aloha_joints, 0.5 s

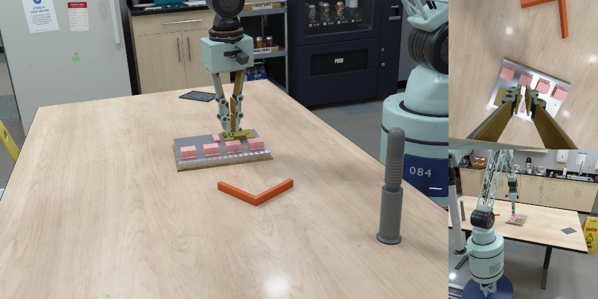R joints 58 27 126 -10 28 82, 321 -508 99, -6 -4 -100, 75 -66 -2, 12. Torso joints 5. Base. Camera 1488 57 550, -83 -42 -38, -43 90 -6
[1.004, 0.465, 2.200, -0.168, 0.488, 1.434, 0.07, 0.005, 0.000, 0.000, 0.000]

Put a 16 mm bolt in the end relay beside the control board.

[1.225, 0.492, 2.093, 0.097, 0.655, 0.682, 0.07, 0.005, 0.000, 0.000, 0.000]
